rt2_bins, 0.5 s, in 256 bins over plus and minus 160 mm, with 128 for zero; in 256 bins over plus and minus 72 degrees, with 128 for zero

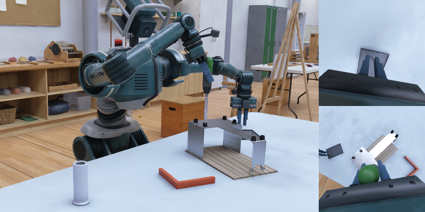R 447 -50 296, 38 28 -88, 58 -82 -1, 32. L 359 379 43, 0 0 -100, 71 70 0, 15. Base. Camera 1180 -1194 465, -63 75 -20, 76 65 2

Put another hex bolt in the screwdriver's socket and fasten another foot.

0 128 128 126 128 128 128 255 128 128 128 128 128 128 221 128 128 128
